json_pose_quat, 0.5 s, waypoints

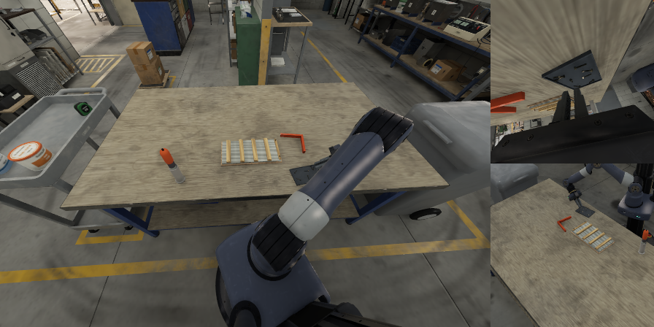R 288 -395 53, 33 68 -65, -89 45 2, 10. Base. Camera 7 120 688, 55 -25 -80, -42 -91 0
{"arm": {"position": [0.288, -0.395, 0.053], "rotation": [0.351, -0.475, 0.775, 0.226], "gripper": 0.010}, "base": [0.000, 0.000, 0.000]}

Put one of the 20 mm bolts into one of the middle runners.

{"arm": {"position": [0.288, -0.394, 0.038], "rotation": [0.358, -0.477, 0.771, 0.224]}}
